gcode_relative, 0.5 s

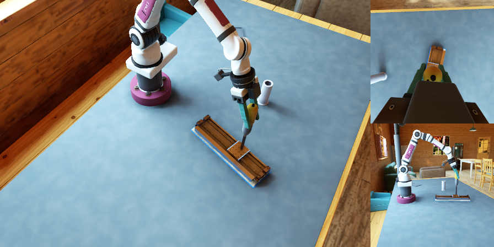R 464 -76 208, 37 -5 -93, -15 -99 0, 34. Camera 606 -670 946, -33 51 -80, 84 55 0

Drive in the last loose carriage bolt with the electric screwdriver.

G91 G1 X0.8 Y-0.6 Z-6.6 A0.0 B0.0 C0.0 S0.0
